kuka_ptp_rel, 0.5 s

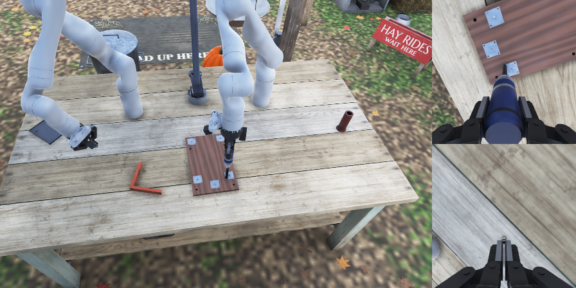R joints -40 32 -10 110 0 58 72, 338 -472 871, -23 25 -94, 62 -71 -34, 2. L joints 57 39 49 80 -29 73 -80, 515 66 967, 2 1 -100, -96 29 -1, 34. Camera 1171 -114 1844, -61 12 -78, 15 99 3

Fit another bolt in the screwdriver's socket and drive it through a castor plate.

R: PTP_REL {A1 5.83, A2 4.37, A3 -9.93, A4 -1.99, A5 -3.75, A6 0.64, A7 6.78}
R: GRIP(0.0)
L: PTP_REL {A1 -0.14, A2 0.34, A3 -0.27, A4 0.68, A5 -0.27, A6 -0.92, A7 0.33}
L: GRIP(0.5)
